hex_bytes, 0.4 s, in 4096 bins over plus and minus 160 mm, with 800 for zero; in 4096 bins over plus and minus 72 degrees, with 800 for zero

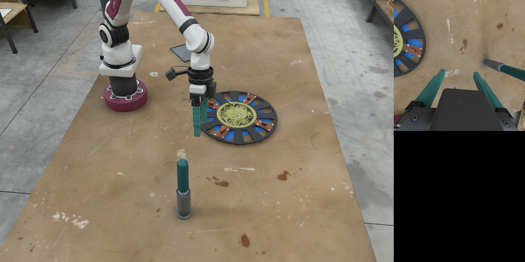R 13 626 681, 2 98 -21, -27 -20 -94, 71. Camera 1563, 0 69 72, 100 0 0

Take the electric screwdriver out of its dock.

7F1B9E72A7BA83BB53200
